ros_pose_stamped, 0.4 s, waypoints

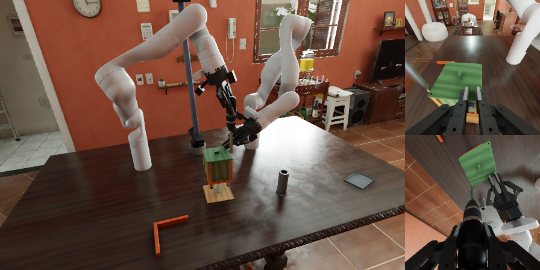R 453 29 412, 18 33 -93, -87 50 0, 36. L 373 52 227, 0 -87 -49, -100 0 0, 12. Camera 1140 -254 665, -87 22 -43, 27 96 -5
right_pose: {position: {x: 0.4529, y: 0.0291, z: 0.4121}, orientation: {x: -0.491, y: 0.850, z: 0.097, w: 0.164}}
right_gripper: {position: 0.0359}
left_pose: {position: {x: 0.3733, y: 0.0517, z: 0.2268}, orientation: {x: 0.610, y: -0.611, z: 0.357, w: 0.358}}
left_gripper: {position: 0.0120}

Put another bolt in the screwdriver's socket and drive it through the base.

right_pose: {position: {x: 0.4534, y: 0.0294, z: 0.4055}, orientation: {x: -0.491, y: 0.850, z: 0.097, w: 0.164}}
right_gripper: {position: 0.0000}
left_pose: {position: {x: 0.3738, y: 0.0523, z: 0.2224}, orientation: {x: 0.613, y: -0.611, z: 0.354, w: 0.355}}
